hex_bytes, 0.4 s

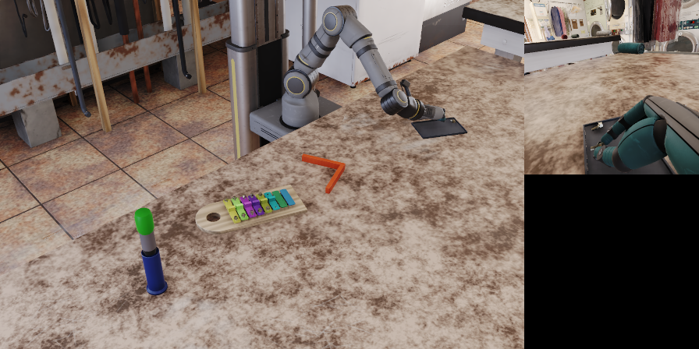R 528 932 1612, 33 64 69, 91 -3 -41, 1, tips 13 29 105, 13 48 106, 5 37 60. Base. Camera 967, -2 58 82, 100 3 0

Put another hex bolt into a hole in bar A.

7E872560A7AD6AD8A8FFF8008008007F48017FD800800800800800800
